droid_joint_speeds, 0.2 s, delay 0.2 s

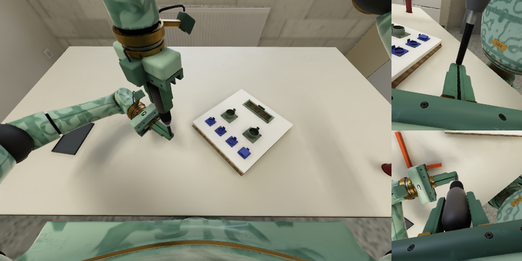R joints 124 -1 -94 91 -99 103 -86, 402 81 273, 0 0 -100, -58 -82 0, 34. L joints 68 41 -82 82 -60 95 -134, 408 89 102, -56 -80 -19, -82 57 0, 2. Torso joints 254. Base. Head 0 58. Camera 171 0 514, 53 0 -85, 0 -100 0

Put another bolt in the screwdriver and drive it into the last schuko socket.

[-0.01, 0.00, -0.01, -0.01, -0.01, -0.01, 0.00, 1.00, 0.00, 0.00, 0.00, 0.00, 0.00, 0.00, 0.00, 1.00, 0.000, 0.000, 0.000, 0.00, 0.00, 0.00]
